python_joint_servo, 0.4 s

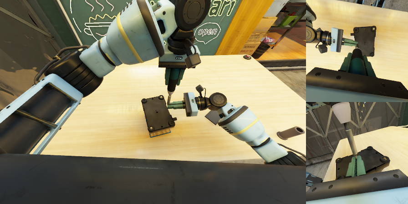R joints 53 38 -40 99 117 -56 108, 467 -69 162, 0 98 -21, 100 0 0, 4. L joints 110 -2 -65 80 81 -114 80, 468 -59 320, 1 0 -100, 0 100 0, 31. Torso joints 435. Base. Camera 173 3 578, 60 2 -80, 4 -100 0
right.servo_j([0.922, 0.667, -0.705, 1.736, 2.049, -0.970, 1.885])
right.gripper.move(0.004)
left.servo_j([1.925, -0.039, -1.128, 1.397, 1.422, -1.995, 1.389])
left.gripper.move(0.031)
torso.move(0.435)
base.move(0.000, 0.000, 0.000)

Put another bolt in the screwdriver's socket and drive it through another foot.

right.servo_j([0.923, 0.668, -0.704, 1.738, 2.051, -0.971, 1.886])
right.gripper.move(0.000)
left.servo_j([1.912, -0.035, -1.136, 1.405, 1.413, -1.986, 1.389])
left.gripper.move(0.000)
